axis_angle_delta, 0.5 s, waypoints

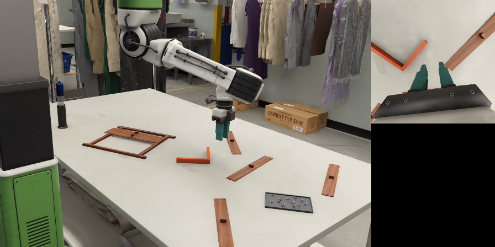R 698 -40 82, -1 0 -100, 98 20 -1, 30. Base. Camera -405 -1120 644, 61 73 -32, 77 -64 3

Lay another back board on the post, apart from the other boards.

position: 0.0 0.0 0.0
base: 0.5 -9.9 0.0
